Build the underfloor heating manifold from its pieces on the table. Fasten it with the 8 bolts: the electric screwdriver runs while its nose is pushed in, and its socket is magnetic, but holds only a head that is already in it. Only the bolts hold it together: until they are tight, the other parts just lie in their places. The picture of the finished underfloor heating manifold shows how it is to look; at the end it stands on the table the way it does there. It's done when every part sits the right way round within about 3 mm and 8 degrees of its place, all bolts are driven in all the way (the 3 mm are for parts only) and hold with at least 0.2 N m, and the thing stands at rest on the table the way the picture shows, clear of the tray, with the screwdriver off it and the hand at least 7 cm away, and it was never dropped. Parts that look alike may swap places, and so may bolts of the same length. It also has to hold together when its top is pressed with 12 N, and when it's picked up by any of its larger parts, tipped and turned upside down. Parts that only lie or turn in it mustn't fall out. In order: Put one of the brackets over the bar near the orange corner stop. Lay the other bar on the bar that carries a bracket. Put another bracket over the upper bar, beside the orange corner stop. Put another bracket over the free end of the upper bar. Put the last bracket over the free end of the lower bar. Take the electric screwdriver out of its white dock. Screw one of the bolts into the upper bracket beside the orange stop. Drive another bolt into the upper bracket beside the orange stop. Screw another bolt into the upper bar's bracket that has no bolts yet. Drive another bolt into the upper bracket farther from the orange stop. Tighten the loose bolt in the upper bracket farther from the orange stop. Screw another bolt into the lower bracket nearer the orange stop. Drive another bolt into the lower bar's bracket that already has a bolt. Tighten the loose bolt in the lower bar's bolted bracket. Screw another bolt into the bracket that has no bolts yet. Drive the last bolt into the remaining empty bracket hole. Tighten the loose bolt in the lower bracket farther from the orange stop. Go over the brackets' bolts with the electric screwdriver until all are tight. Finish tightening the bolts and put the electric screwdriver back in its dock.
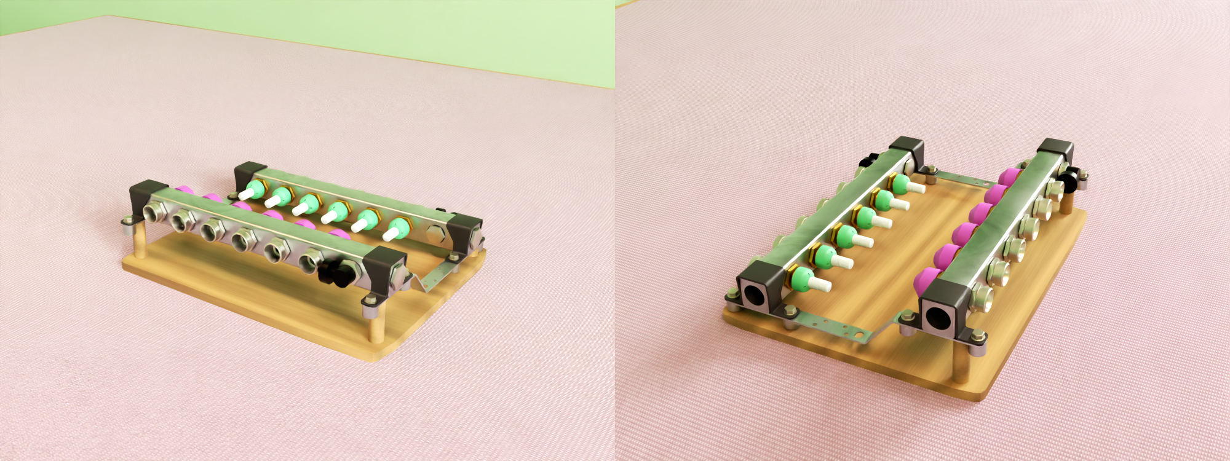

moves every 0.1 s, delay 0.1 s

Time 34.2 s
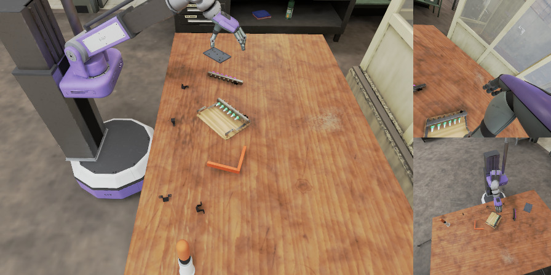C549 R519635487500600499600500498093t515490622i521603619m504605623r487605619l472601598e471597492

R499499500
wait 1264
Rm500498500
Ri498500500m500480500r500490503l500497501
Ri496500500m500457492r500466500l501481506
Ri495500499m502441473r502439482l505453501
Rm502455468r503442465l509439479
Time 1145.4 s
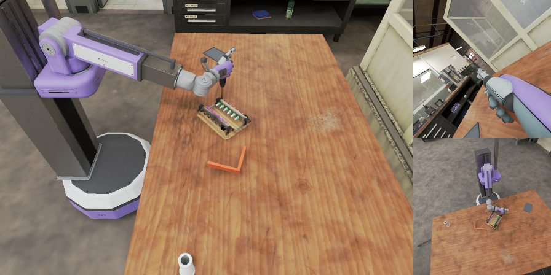C549 R516669521488509599599498513000t565595580i522531562m506527563r489529567l473537573e471664474

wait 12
R499500500
R498498500501498500500
R498497499500498500500
R499496499501498501500
R499496499501498501500
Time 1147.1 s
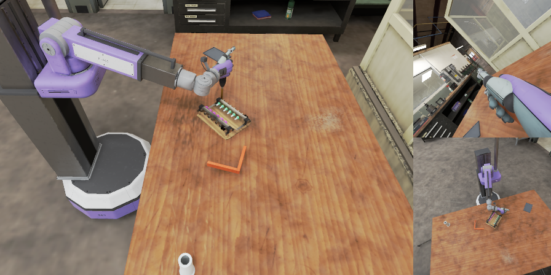C549 R515669521486509599599498515000t565595580i522531562m506528563r489529567l473537573e472663474

R499495500m500502492
R499495500
R499496500
R499497500
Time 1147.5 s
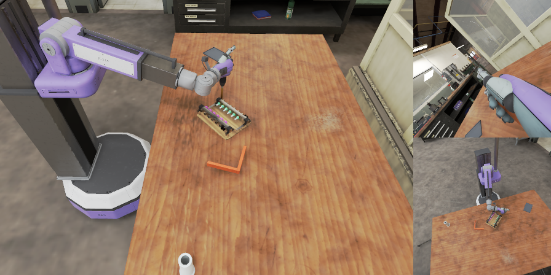C549 R515667521484508598599499516000t565595580i522531563m505527563r489529567l472537573e472663473

hold
hold
hold
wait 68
R499496500
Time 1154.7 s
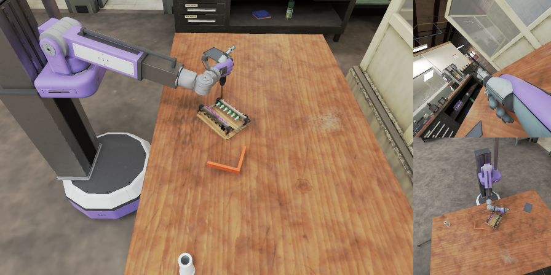C549 R515667521484508598599499516000t565595580i522531563m505527563r489529567l472537573e472662473

R499492500
R499483499499501499500
R499475499499502499500
R496476495499506500500
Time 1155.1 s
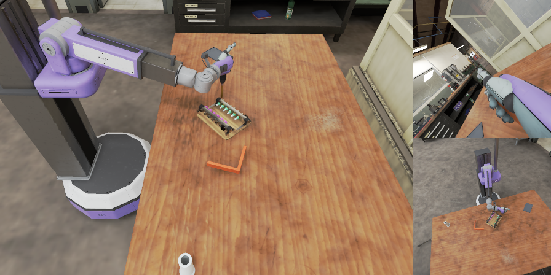C549 R515661521485508599599498515000t565595580i522531563m505527563r489529567l472537573e471658474

R493484491499512500500
R491494487499517499500
R492503487499518499500
R493511489500515500500
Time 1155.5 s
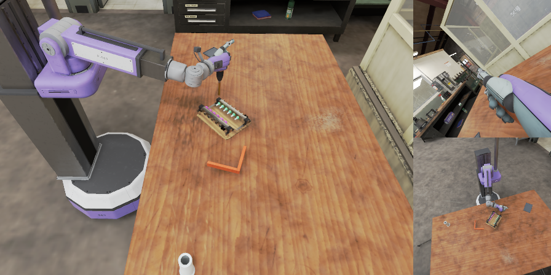C549 R514659517505509599600498495000t565595580i522531563m505527563r489529567l472537573e459655475

R495516493500511500500
R497516496499507500500
R498512498
R499507499
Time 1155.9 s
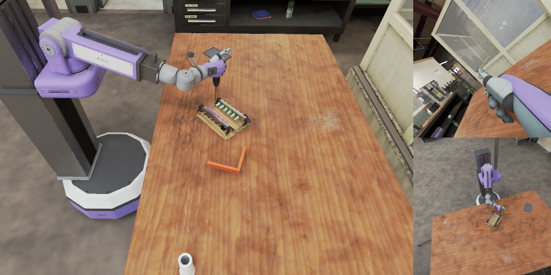C549 R513665515517509598599498484000t565595580i522531563m505527563r489529567l472537573e454660476

hold
R499499500
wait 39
R499499500
R499501500
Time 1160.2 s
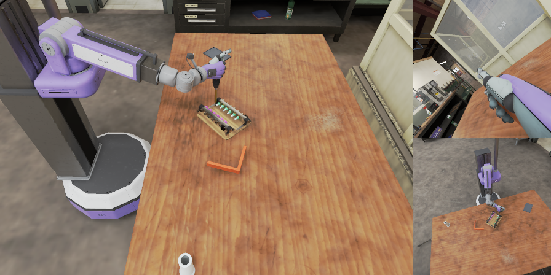C549 R513666515516509598599498484000t565595580i522531563m505527563r489529567l472537573e454660476

R500503500
R500503500
R500502500
R499502500
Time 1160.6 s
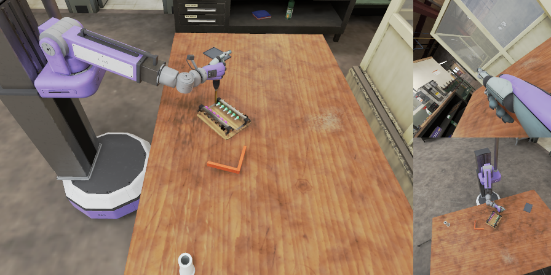C549 R513667515516509598599498484000t565595580i522531563m505527563r489529567l472537573e454662476

R499502499
R499503499501500500500
R500503500
R500503500501500500500
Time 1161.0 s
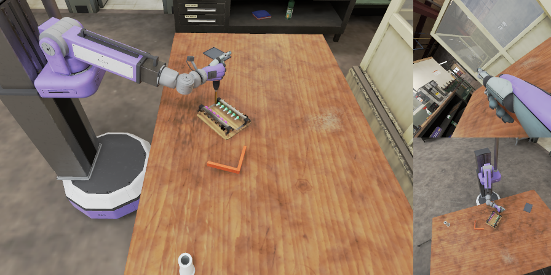C549 R513668515516509598599498484000t565595580i522531563m506527563r489529567l473537573e454663476

R500504500
R499503500502500500500
hold
hold
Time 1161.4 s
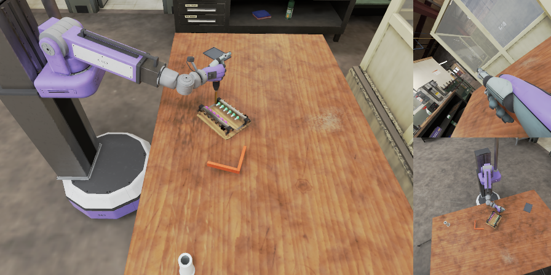C549 R513669515516509598599498484000t565595580i522531563m506527563r489529567l473537573e454663476

R500502500
hold
R500502500
R500502500
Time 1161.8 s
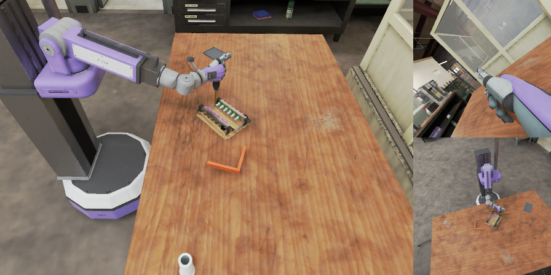C549 R513669515516509598599498484000t565595580i522531563m506527563r489529567l473537573e454663476

hold
hold
R500502500
hold
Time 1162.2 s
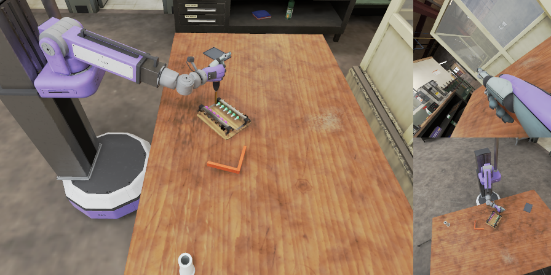C549 R513669515516509598599498484000t565595580i522531563m506527563r489529567l473537573e454664476

hold
hold
hold
hold
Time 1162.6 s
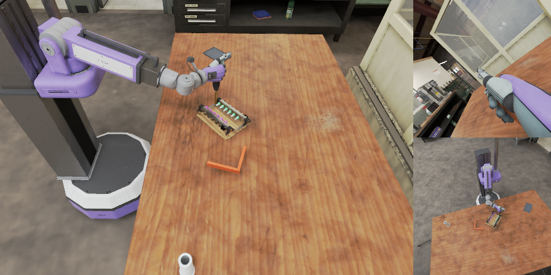C549 R513669515516509598599498484000t565595580i522531562m506527563r489529567l473537573e454664476

hold
Rm500503492
hold
hold
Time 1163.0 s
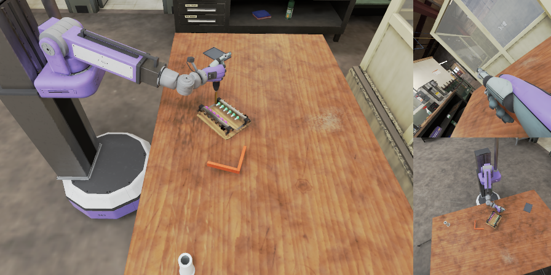C549 R513669515516509598599498484000t565595580i522531562m506527563r489529567l473537573e454664476

hold
hold
hold
hold
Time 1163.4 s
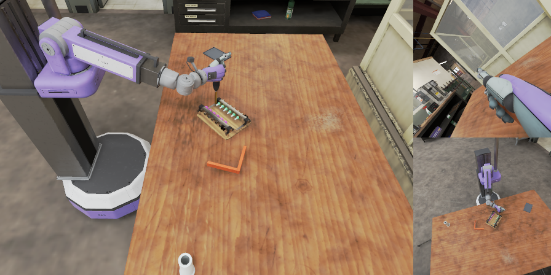C549 R513669515516509598599498484000t565595580i522531562m506527563r489529567l473537573e454664476

hold
hold
hold
hold
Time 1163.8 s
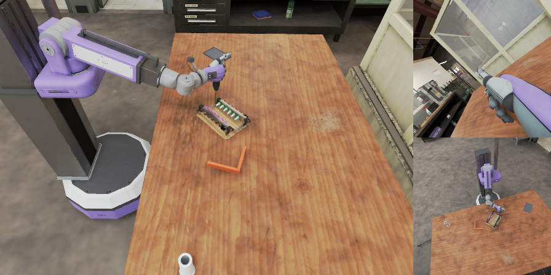C549 R513669515516509598599498484000t565595580i522531562m506527563r489529567l473537573e454664476

hold
hold
hold
hold
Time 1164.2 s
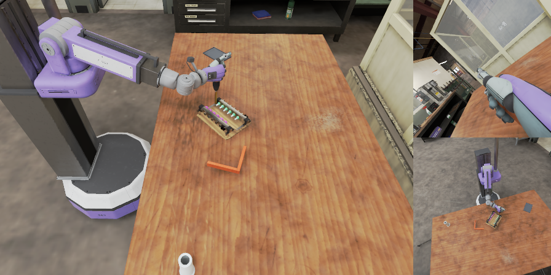C549 R513669515516509598599498484000t565595580i522531562m506527563r489529567l473537573e454664476

hold
hold
hold
hold
